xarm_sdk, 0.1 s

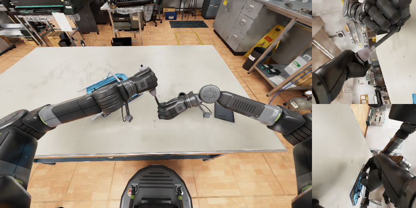R 432 -15 825, 50 63 -60, -79 62 0, 0, tips 18 40 106, 19 52 108, 6 45 65, -10 42 58, -21 41 53. L 532 33 934, 91 -4 -41, -6 97 -23, 0, tips 36 -63 103, 20 -35 71, 5 -34 71, -9 -30 65, -21 -29 65. Base. Camera 157 1 1251, 59 1 -81, 1 -100 0
right.set_servo_cartesian([431.8, -15.0, 824.6, -179.7, 53.4, -127.9])
right.set_gripper_position(0)
right.move_thumb(18.2, 39.8, 106.1)
right.move_index(19.4, 52.4, 107.8)
right.move_middle(6.5, 44.7, 64.7)
right.move_ring(-10.0, 41.9, 57.6)
right.move_little(-21.3, 40.9, 52.6)
left.set_servo_cartesian([532.2, 33.5, 934.2, -151.0, 61.8, -150.5])
left.set_gripper_position(0)
left.move_thumb(35.7, -62.9, 102.8)
left.move_index(19.6, -35.2, 71.5)
left.move_middle(5.4, -33.8, 70.9)
left.move_ring(-9.1, -30.1, 65.5)
left.move_little(-21.3, -28.6, 65.0)
base.move(0.0, 0.0, 0.0)

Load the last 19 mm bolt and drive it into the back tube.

right.set_servo_cartesian([431.8, -14.9, 824.8, -179.7, 53.4, -127.9])
right.move_thumb(19.2, 52.7, 98.1)
right.move_index(21.4, 40.4, 99.8)
right.move_middle(6.5, 44.7, 65.7)
right.move_ring(-9.9, 41.9, 58.6)
right.move_little(-20.9, 40.9, 52.6)
left.set_servo_cartesian([531.8, 33.4, 934.6, -151.2, 61.6, -150.7])
left.move_thumb(34.2, -64.9, 101.6)
left.move_index(21.4, -45.2, 54.5)
left.move_middle(4.9, -44.8, 56.0)
left.move_ring(-10.7, -43.2, 54.6)
left.move_little(-21.8, -40.6, 46.3)
base.move(-0.1, 0.1, 0.0)
